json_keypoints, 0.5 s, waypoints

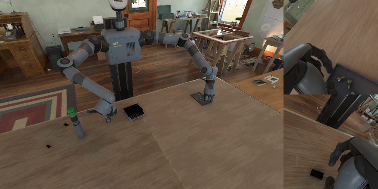R 491 -241 28, 0 0 -100, -88 48 0, 11, tips 17 27 107, 26 65 108, 6 44 75, -13 41 66. L 594 480 24, 0 -1 -100, -87 49 0, 5, tips 17 -31 108, 25 -61 109, 6 -44 75, -13 -40 67. Base. Camera 1181 -288 722, -74 30 -60, 38 92 -2
{"right": {"points": [490.6, -240.5, 148.0, 504.4, -248.2, 28.1, 477.5, -233.4, 28.0], "thumb": [17.4, 27.3, 107.1], "index": [25.6, 65.2, 108.4], "middle": [5.6, 44.0, 75.1], "ring": [-13.1, 40.6, 66.4]}, "left": {"points": [594.6, 481.0, 144.0, 583.7, 486.4, 24.0, 605.2, 474.2, 24.0], "thumb": [17.1, -31.4, 107.6], "index": [25.2, -61.3, 109.0], "middle": [5.6, -44.0, 74.9], "ring": [-13.1, -40.4, 66.8]}, "base": [0.0, 0.0, 0.000]}

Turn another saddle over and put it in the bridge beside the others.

{"right": {"points": [510.0, -184.6, 111.8, 502.8, -253.6, 12.7, 475.3, -239.2, 9.5], "thumb": [17.4, 27.2, 107.2], "index": [26.1, 65.3, 108.4], "middle": [5.6, 44.0, 75.2], "ring": [-13.2, 40.6, 66.5]}, "left": {"points": [594.7, 481.1, 143.9, 584.0, 486.4, 23.9, 605.3, 474.4, 24.0], "thumb": [17.2, -31.5, 107.6], "index": [25.0, -60.8, 109.2], "middle": [5.6, -44.1, 75.0], "ring": [-13.2, -40.4, 66.9]}, "base": [0.1, 0.0, 0.000]}
